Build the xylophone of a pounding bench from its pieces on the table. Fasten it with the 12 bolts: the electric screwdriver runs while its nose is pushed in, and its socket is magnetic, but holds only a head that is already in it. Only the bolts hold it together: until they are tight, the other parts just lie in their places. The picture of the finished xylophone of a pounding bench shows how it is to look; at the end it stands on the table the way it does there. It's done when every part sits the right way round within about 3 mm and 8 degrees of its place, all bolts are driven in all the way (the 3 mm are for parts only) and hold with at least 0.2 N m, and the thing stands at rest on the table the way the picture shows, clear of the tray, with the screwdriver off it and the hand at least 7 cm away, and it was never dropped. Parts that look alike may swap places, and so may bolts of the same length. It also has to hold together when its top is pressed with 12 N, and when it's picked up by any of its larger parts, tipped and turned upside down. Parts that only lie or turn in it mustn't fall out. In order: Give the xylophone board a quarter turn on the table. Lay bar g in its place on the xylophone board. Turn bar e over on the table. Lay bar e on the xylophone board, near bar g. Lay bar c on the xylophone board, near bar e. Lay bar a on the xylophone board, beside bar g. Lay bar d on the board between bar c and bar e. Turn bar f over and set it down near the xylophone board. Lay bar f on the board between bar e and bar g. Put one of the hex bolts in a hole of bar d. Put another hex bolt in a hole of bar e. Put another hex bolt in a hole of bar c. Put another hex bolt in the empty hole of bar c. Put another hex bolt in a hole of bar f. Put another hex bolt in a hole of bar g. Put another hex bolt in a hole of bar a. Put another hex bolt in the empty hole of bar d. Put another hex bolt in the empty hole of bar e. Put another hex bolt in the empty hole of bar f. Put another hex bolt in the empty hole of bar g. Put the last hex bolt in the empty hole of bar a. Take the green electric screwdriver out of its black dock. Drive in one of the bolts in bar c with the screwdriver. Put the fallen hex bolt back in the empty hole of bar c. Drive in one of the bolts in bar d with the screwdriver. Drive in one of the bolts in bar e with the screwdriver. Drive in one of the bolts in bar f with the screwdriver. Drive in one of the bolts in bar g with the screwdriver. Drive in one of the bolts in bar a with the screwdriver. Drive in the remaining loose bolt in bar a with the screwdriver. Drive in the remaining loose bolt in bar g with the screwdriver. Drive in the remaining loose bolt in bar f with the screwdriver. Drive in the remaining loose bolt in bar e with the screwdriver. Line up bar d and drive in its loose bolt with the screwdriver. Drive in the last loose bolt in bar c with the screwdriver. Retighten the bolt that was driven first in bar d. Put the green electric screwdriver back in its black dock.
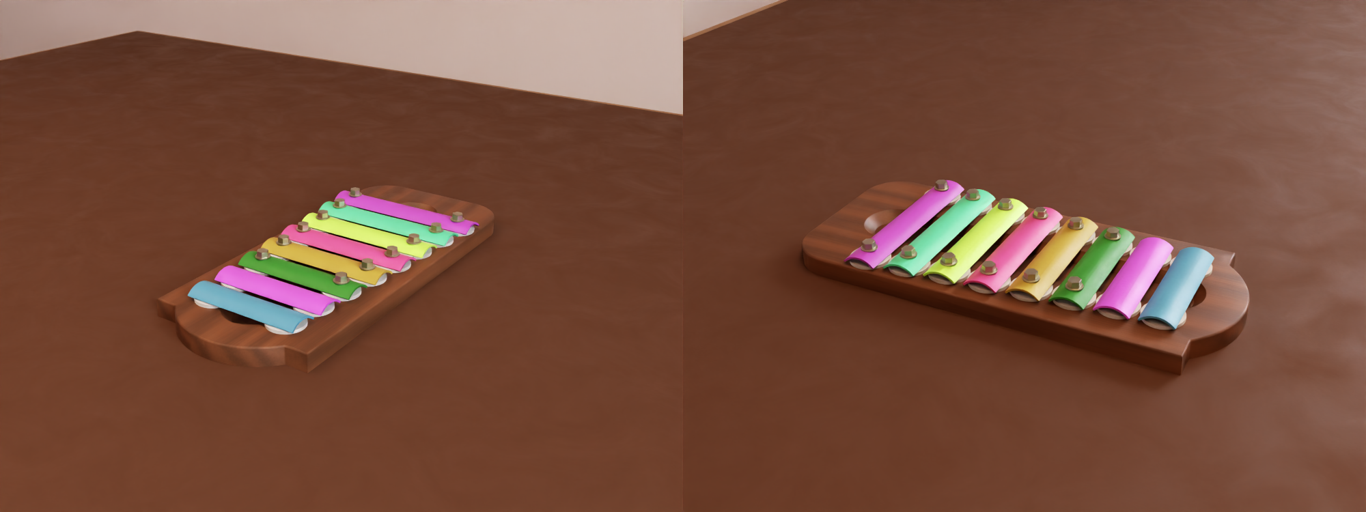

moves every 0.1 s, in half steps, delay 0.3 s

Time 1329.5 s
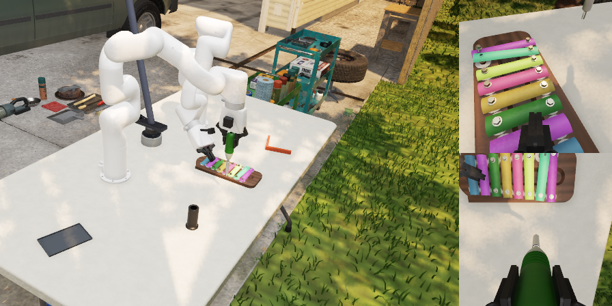C529 R523693612503600505591499458035e419610620 L509741659558556442430499429000e489614740

R460492428499500503500
R468494444
R478496459
R488498479
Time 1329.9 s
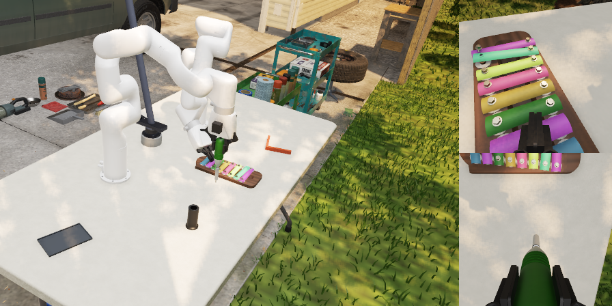C529 R513692596502600505591500458035e412610622 L509741659558556442430499429000e489614740

R496496491
hold
hold
hold
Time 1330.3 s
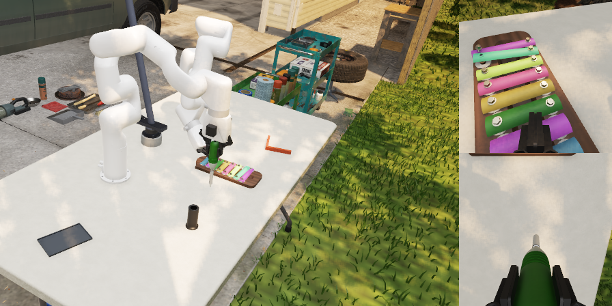C529 R509692589502600505591500458035e410610622 L509741659558556442430499429000e489615740

hold
hold
hold
hold
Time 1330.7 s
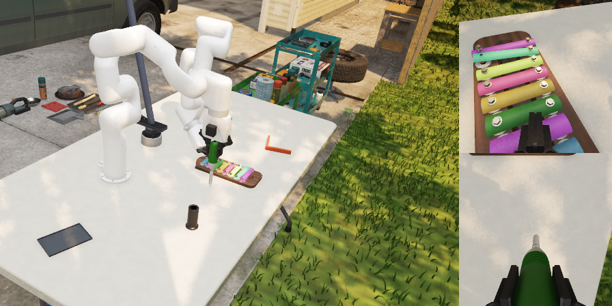C529 R509692589502600504591500458035e410610622 L509741659558556442430499429000e489614740

hold
hold
hold
hold
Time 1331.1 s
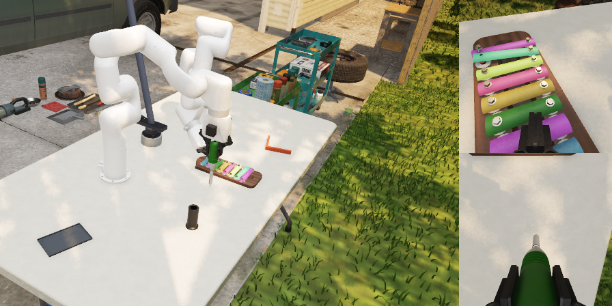C529 R509692589502600504591500458035e410610622 L509741659558556442430499429000e489614740

hold
hold
hold
hold
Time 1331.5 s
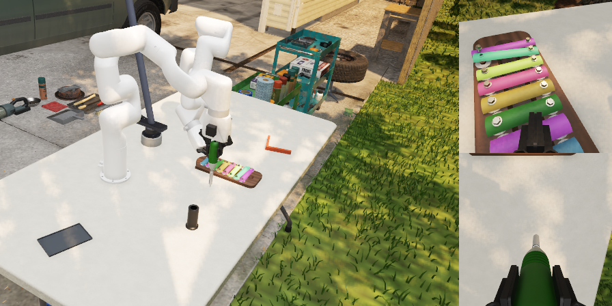C529 R509692589502600504591500458035e410610622 L509741659558556442430499429000e489614740

hold
hold
hold
hold
